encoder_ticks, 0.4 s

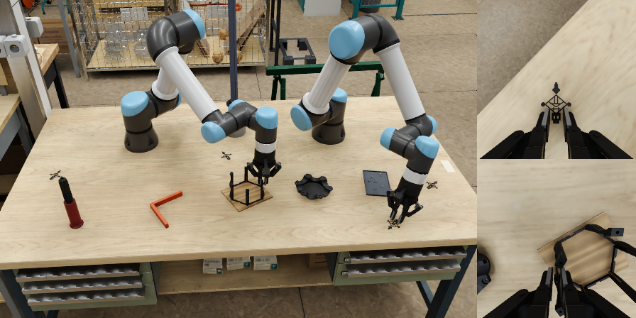R joints 42 28 97 124 91 44, 435 83 76, -1 -2 -100, -4 -100 2, 11. L joints -34 23 117 142 73 98, 612 545 28, 19 -22 -96, -75 -67 0, 19. Camera 1720 -78 1168, -79 4 -61, 6 100 -1
2520,2361,3152,3453,3087,2545,11,1663,2311,3376,3666,2880,3167,19

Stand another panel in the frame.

2520,2325,3117,3382,3087,2544,11,1663,2314,3377,3670,2880,3167,10
